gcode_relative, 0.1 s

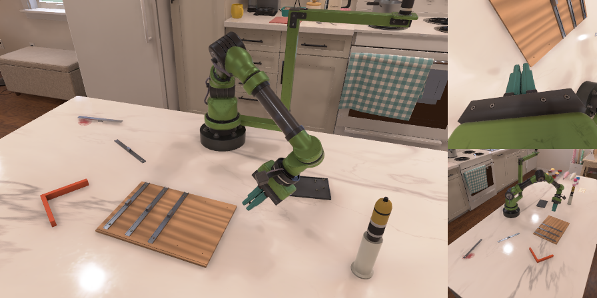R 365 203 54, 6 -58 -82, -39 -76 51, 6. Camera 988 351 632, -79 -28 -54, -33 95 -1

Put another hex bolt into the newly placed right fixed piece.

G91 G1 X15.9 Y-16.1 Z0.7 A-2.9 B-4.3 C-4.8 S0.0
